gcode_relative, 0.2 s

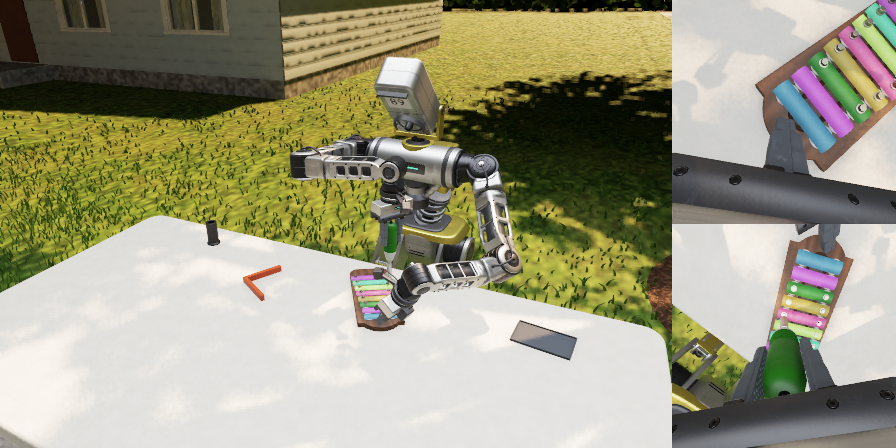R 341 64 196, 0 0 -100, 89 -45 0, 36. L 483 114 29, -12 -52 -84, -97 23 0, 0. Base. Camera 1456 612 835, -75 -50 -43, -54 84 -2

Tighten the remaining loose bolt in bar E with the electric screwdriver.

T1 G91 G1 X-1.3 Y-1.1 Z-0.3 A0.0 B0.0 C1.3 S26.1
